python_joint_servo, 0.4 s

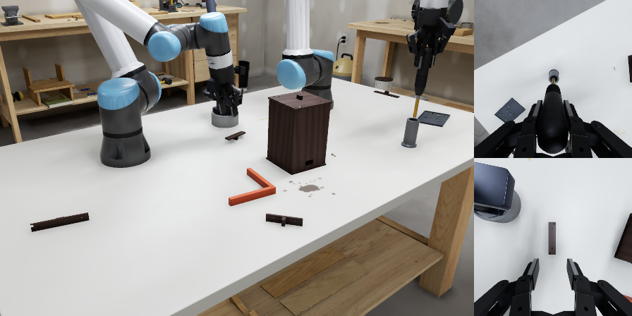R joints 41 -24 146 128 80 -59, 158 -101 120, -4 21 -98, 98 19 0, 44. L joints -9 -4 105 102 90 -34, 535 357 279, 2 0 -100, -42 -91 -1, 33. Camera 1212 -871 544, -72 55 -42, 61 79 0
right.servo_j([0.717, -0.423, 2.551, 2.237, 1.392, -1.034])
right.gripper.move(0.044)
left.servo_j([-0.153, -0.073, 1.825, 1.776, 1.572, -0.589])
left.gripper.move(0.033)

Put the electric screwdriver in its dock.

right.servo_j([0.724, -0.395, 2.570, 2.285, 1.393, -1.026])
right.gripper.move(0.034)
left.servo_j([-0.153, -0.070, 1.853, 1.806, 1.572, -0.589])
left.gripper.move(0.024)
